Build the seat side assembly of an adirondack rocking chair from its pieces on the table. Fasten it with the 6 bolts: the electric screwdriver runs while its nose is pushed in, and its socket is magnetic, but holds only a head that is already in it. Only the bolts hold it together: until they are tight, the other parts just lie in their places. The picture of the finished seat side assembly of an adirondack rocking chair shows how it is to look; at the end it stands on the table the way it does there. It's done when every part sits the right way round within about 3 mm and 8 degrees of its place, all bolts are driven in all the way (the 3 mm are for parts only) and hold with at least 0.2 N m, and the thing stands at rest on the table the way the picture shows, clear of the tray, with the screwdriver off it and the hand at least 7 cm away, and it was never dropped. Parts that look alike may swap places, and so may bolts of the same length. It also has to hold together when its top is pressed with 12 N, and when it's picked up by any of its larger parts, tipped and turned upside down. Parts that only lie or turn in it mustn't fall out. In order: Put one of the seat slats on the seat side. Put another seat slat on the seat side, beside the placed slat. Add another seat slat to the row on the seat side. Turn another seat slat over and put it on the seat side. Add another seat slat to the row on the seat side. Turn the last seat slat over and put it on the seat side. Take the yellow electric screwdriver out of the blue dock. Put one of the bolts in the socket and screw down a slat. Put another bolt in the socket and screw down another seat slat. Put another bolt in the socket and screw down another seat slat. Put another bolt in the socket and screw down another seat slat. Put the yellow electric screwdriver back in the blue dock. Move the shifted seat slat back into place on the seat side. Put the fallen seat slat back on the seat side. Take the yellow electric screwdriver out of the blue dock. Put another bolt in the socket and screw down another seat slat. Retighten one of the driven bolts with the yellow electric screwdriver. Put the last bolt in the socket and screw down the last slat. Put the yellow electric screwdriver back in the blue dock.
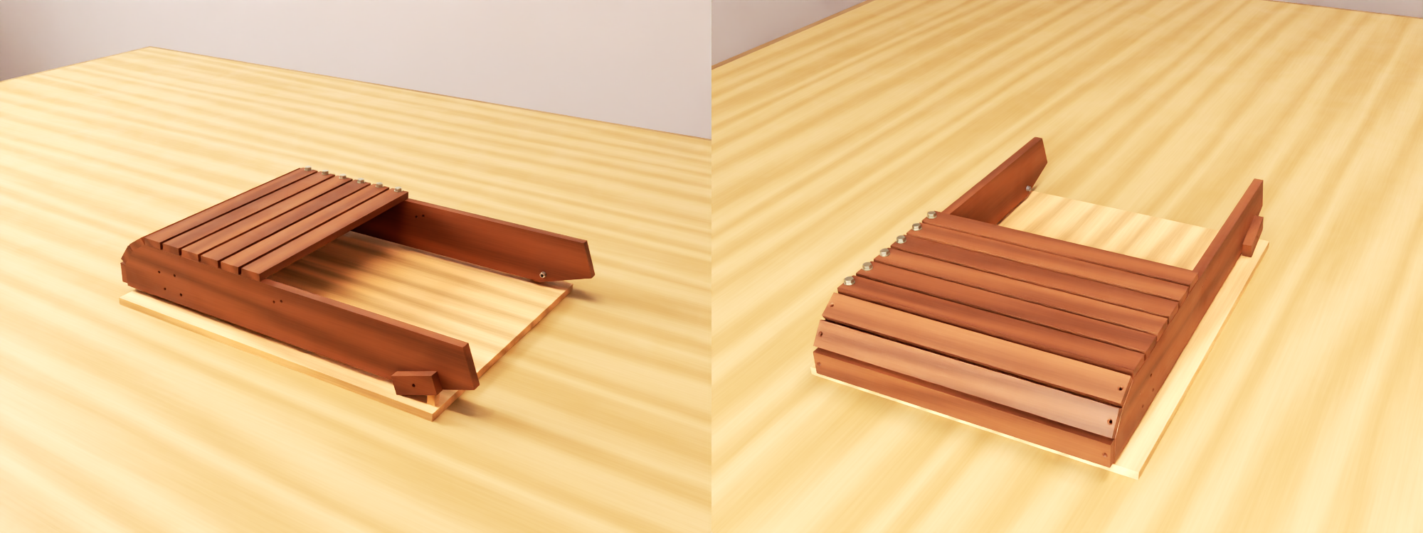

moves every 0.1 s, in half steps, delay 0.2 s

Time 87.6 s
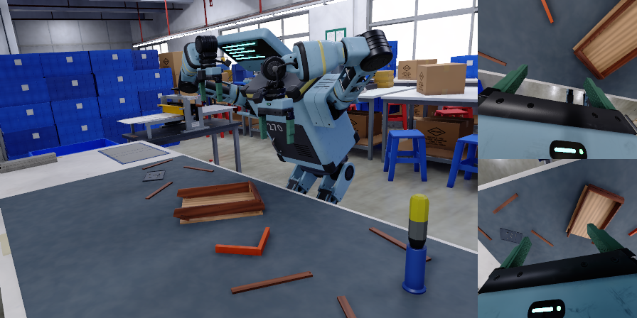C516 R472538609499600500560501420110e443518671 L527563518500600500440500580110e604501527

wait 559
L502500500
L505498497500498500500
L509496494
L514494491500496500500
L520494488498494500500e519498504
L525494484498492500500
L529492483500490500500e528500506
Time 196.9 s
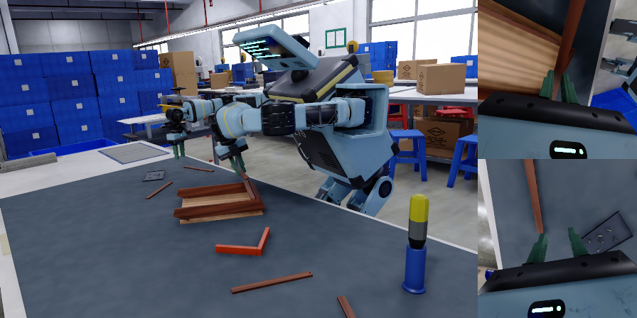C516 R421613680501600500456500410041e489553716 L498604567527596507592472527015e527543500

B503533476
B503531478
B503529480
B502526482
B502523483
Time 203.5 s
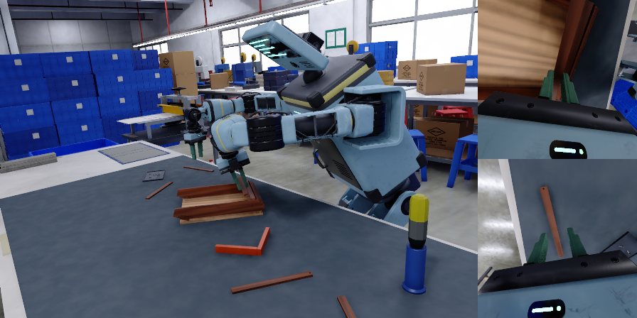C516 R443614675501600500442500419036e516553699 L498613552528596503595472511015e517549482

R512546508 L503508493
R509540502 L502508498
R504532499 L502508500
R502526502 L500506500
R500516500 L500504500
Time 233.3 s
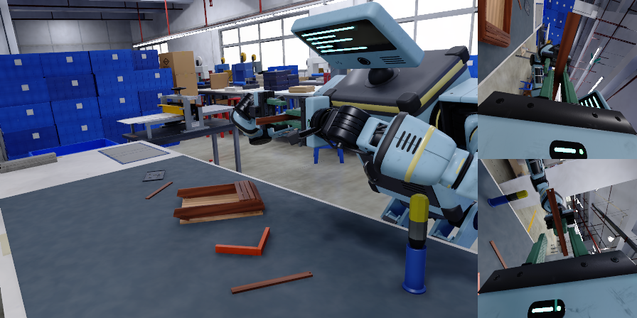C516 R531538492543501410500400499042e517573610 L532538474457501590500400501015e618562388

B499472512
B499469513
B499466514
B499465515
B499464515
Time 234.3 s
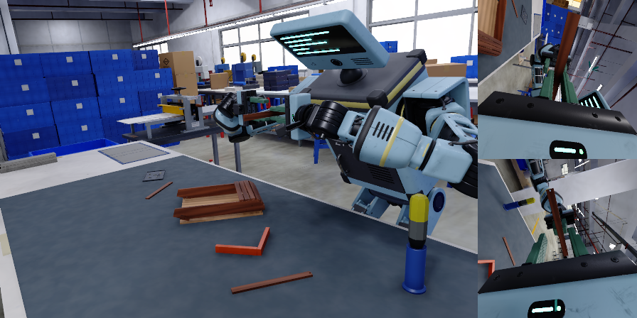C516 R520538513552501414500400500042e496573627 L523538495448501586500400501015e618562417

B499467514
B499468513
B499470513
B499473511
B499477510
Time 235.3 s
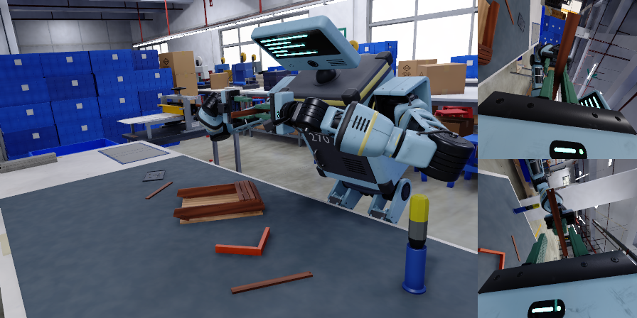C516 R509538530559500419500400500042e475573643 L514538513441501581500400501015e615562444

hold
hold
hold
hold
hold
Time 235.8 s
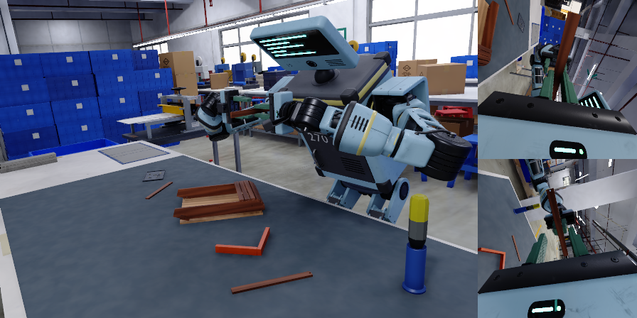C516 R509538531559501420500400500042e473573643 L513538513441501581500400501015e615562445

hold
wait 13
R505500495500500500495
R513500483
R522500471500500500488
R526500462
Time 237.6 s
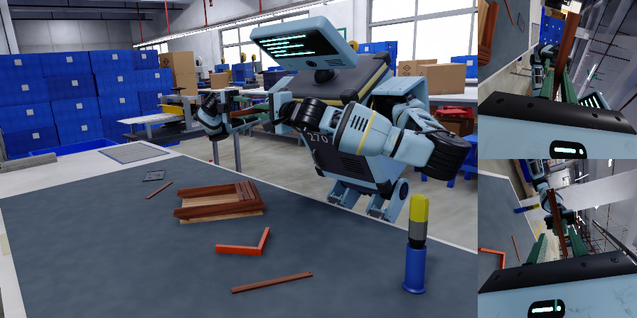C516 R510538529559500420500400500037e473573642 L513538513441501581500400501015e615562446

R528498461498500500497
R525498466
R521498473
R514500481
R510500488
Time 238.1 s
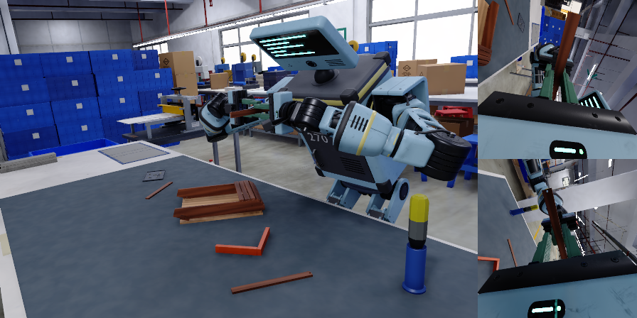C516 R516538520560500420500400500026e472572634 L513538513441501581500400501015e615562446

R507500492
R505500495
hold
R502500498
hold
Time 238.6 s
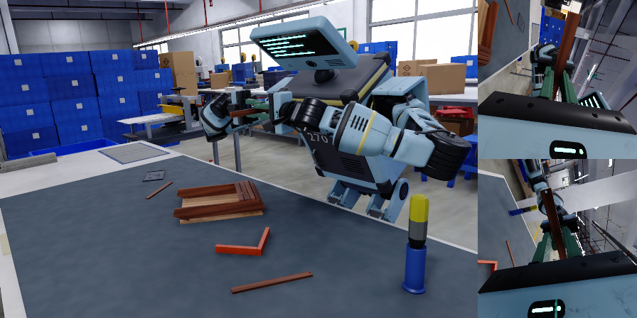C516 R519538517559500420500400500026e471571630 L513538513441501581500400501015e615562446

R502500498500500500482
hold
hold
hold
hold
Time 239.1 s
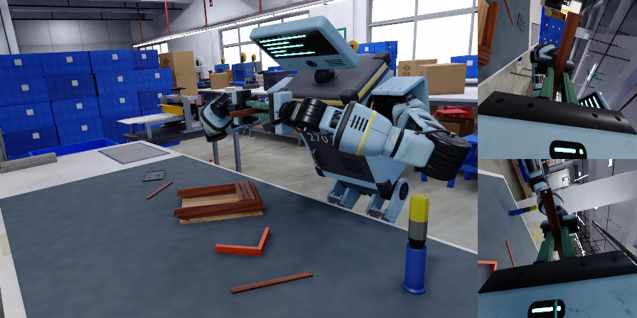C516 R519538517559500420500400500015e471571629 L513538513441501581500400501015e615562446

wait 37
L500500500500500500515
hold
hold
hold
R497500505 L503500495
R489500515 L511498485e510514500
R480502529504500499500e501500531 L520500471
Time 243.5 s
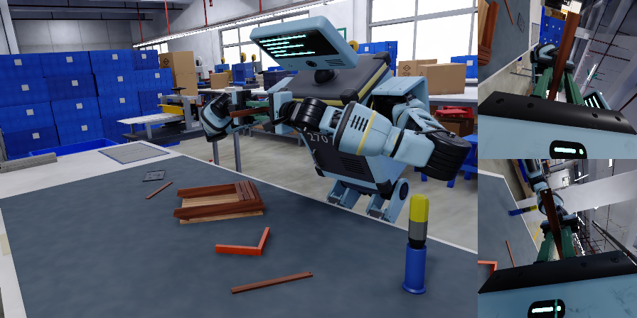C516 R519538517559500420500400500015e471571630 L513538513441501581500400501030e615562445

R471510543511498495500 L531506456495500497500e537516500
R465526548527498490500 L541520446486500491500
R463552545553500480500 L542546440471500480500
R465570536574504472500 L540568438458500468500
R469574529581510470500 L539580436451500462500
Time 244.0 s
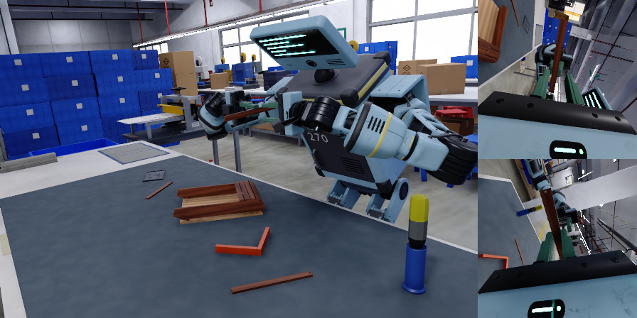C516 R513541526560506420497401490015e472570639 L520540504441507580497400506030e622564445

R473576524584516472500 L540588432444500459500
R475576526583522476500e493444504 L542590429442500457500
R475576528583528478500 L542588428444500457500
R473574528582534480500 L543582423444500457500
R473574526579538485500 L543576425442502459500
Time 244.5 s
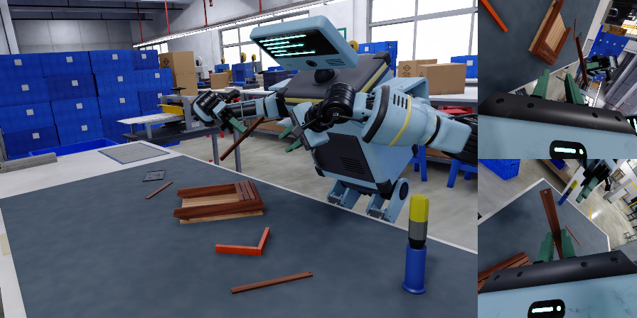C516 R504561534558546433468438429015e470556645 L531561486453561564464420549030e630554444

R475574528579542487500 L542576429442502457500e480478500
R478572531578548491500 L541572436444500459500
R479570533575552498500 L541562442452500465500e484480499
R477572534572554503500e496476462 L535550454463500471500
R472572533571556507500 L523528466473500481500
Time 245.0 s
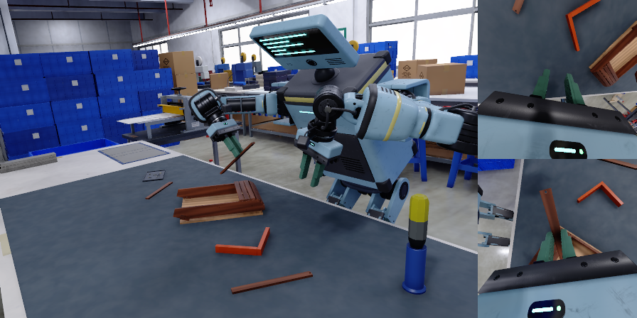C516 R497581542547580462433504426015e469546640 L543582466484597521443474578030e626548444

R471568527562554511500 L510512481484502491500
R476572522552546511500 L505508493
R483566516537534510500 L500502500500500498500
R492558508520518508500 L500500500
R497546503507508503500
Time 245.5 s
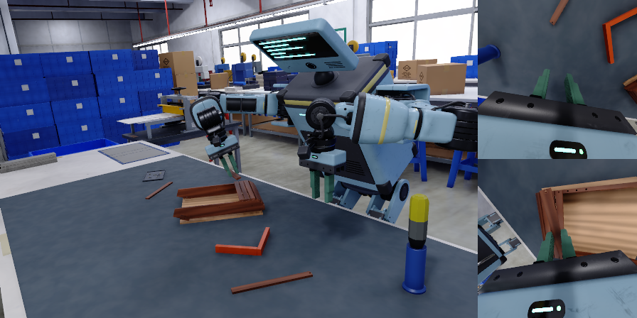C516 R490601550530595498407529479015e468542628 L549590458500600500441500581030e624547444

R498536500
R498524500
R500510500
hold
hold
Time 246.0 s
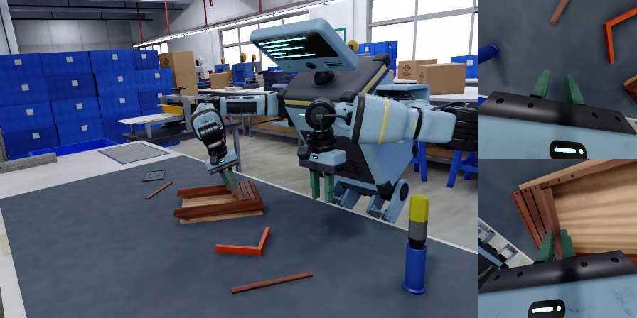C516 R489612552528596504404528490015e468546625 L549590458500600500440500580030e624547444

R500500500
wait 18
R500500498
R501502496
R503504493
R502504491
R502506491
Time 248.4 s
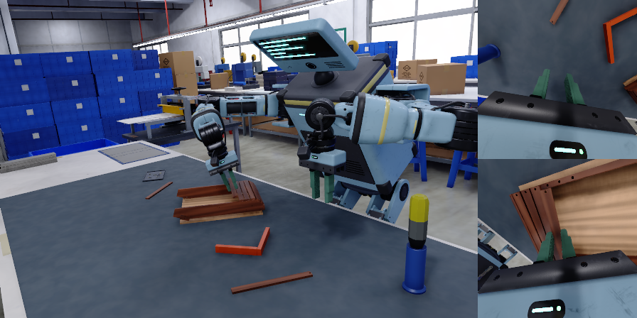C516 R489613551528596504404528490015e468547624 L549590458500600500440500580030e624547444

R501508494
R499508496
R500506498
R500506500
R500506500
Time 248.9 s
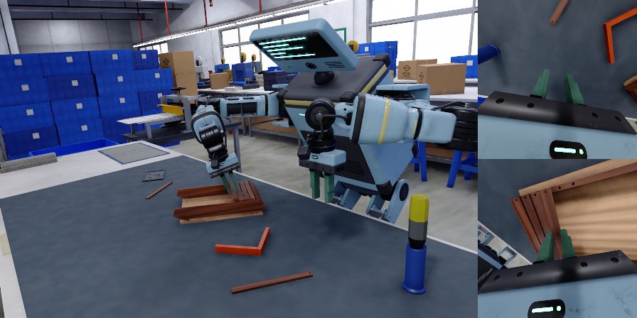C516 R489615549528596504404528490015e468548623 L549590458500600500440500580030e624547444

hold
R498502498
hold
hold
hold
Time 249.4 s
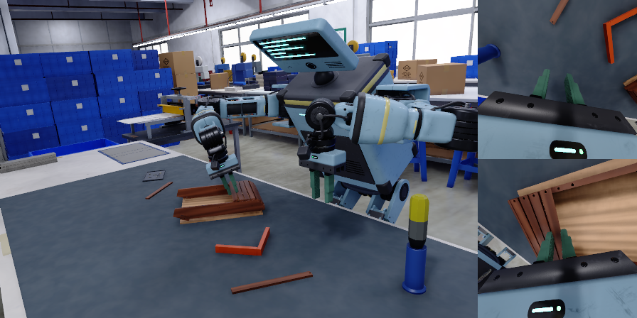C516 R489616549528596504405528490015e468548623 L549590458500600500440500580030e624547444

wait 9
R502500502
hold
R500502500
R500502500
hold
hold
hold
hold
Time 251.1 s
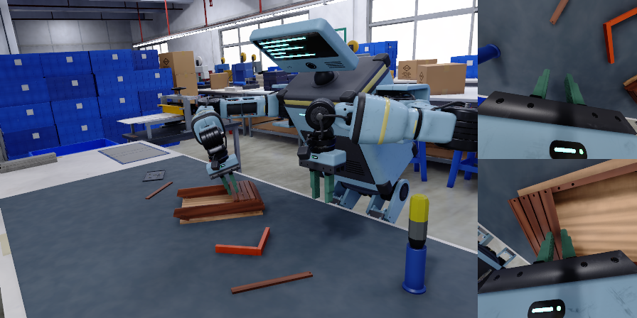C516 R489616549528596503404528490015e468548623 L549590458500600500440500580030e624547444

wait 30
R500502500500500502515
R500502500500500502507
hold
hold
hold
hold
hold
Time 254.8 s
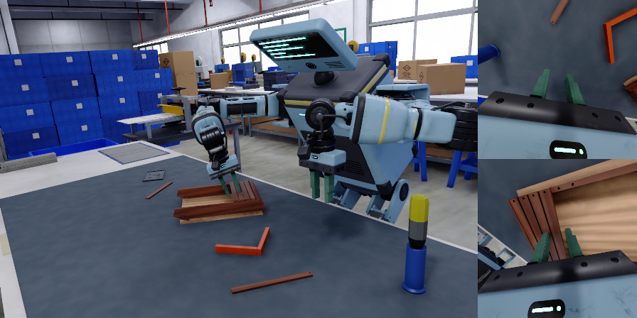C516 R489616549527596504404527490030e468548623 L549590458500600500440500580030e624547444

hold
R500496500
R500486502
R499472504502502500500
R488456511504514501500
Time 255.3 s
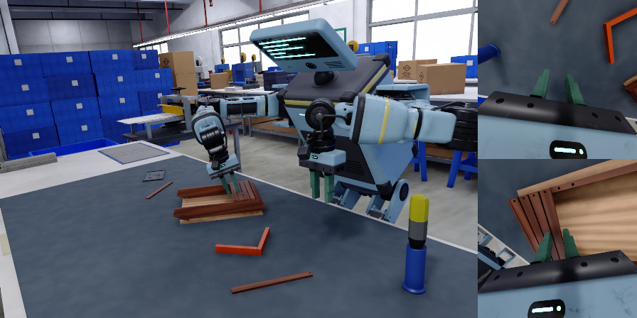C516 R489615549527596504404527490022e468548623 L549590458500600500440500580030e624547444

R474450520507530503505
R452464535513554505500
R436482547520574508503e503476544
R431492552520582508500 Le498500500
R432496554520582508500e504484548
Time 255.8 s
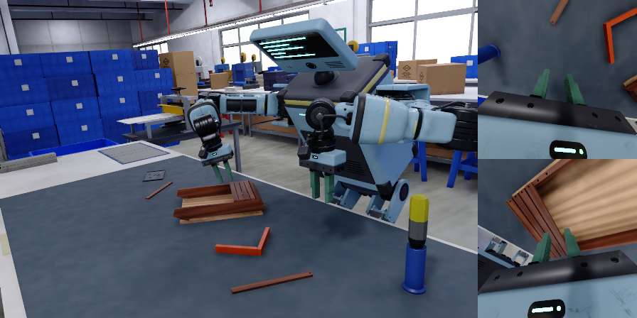C516 R482606555525597503405524522027e468543629 L549590458500600500440500580030e624547444

R432502556520584508500
R431494550517584511504
R436504553516584509500
R437500550514582509500
R434502553514584509500e509494533
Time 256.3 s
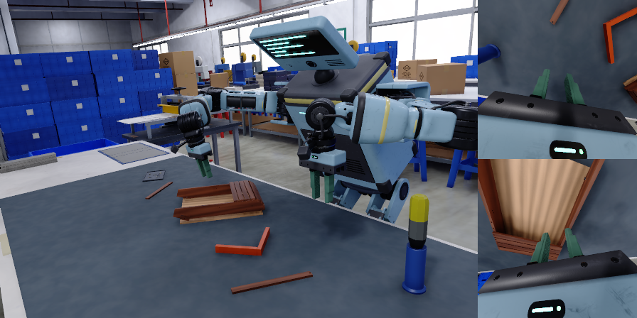C516 R463605570519598503450507586030e470539641 L549590458500600500440500580030e624546444

R434506553514584507503 Le498504498
R432504554512586508500e507498525
R429502552510586508500
R431506552510584508500
R432508554510584508504
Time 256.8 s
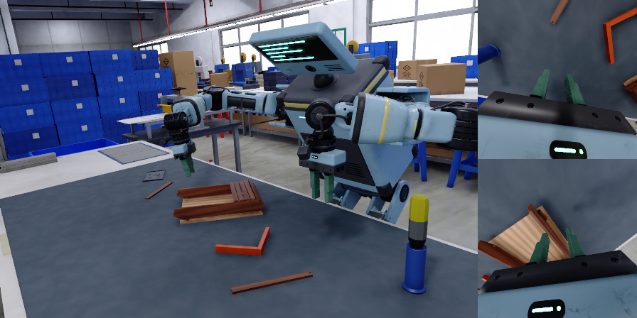C516 R445605584513599501528495596033e472539650 L549590458500600500441500580030e624547443

R433504558508586508500
R437502557506584507500e505498515
R436500555506584507500
R431498552506586507504
R431502550504584507500
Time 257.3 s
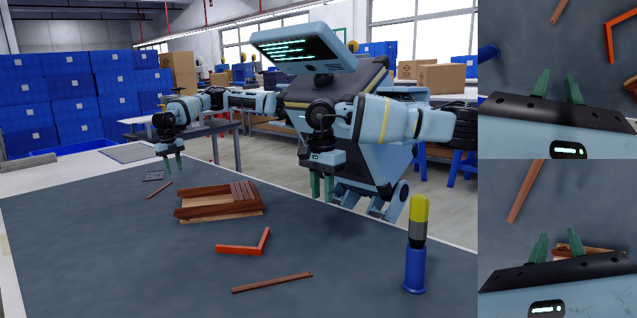C516 R426607599507600500589493545037e473539656 L549590458500600500440500580030e624547444

R435506549502580508500
R446518542501568506500
R460530531501550504500
R481534514501524504500
R495526503500506502500
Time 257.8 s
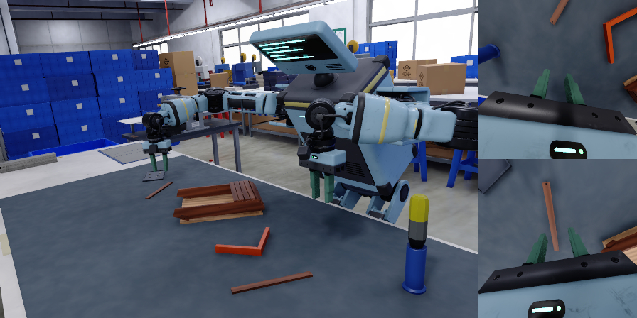C516 R410609612502600500597498474041e473541654 L549590458500600500440500580030e624547444

R500512500 L500500500
hold
hold
hold
hold
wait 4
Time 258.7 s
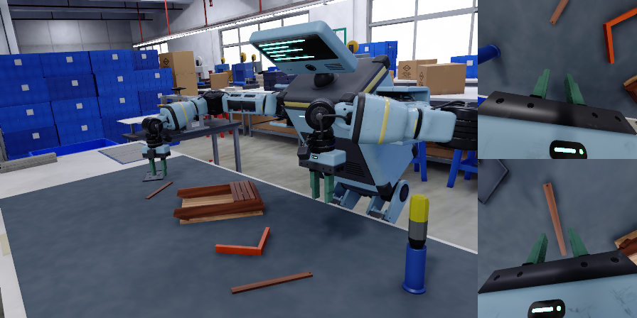C516 R408614613501600500595499468041e472544653 L549590458500600500441500580030e624547444

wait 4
R500502500500500500497
R500510502
R501520504500500500493
R502534508
R504542509500500500497
R504544509
R501538506
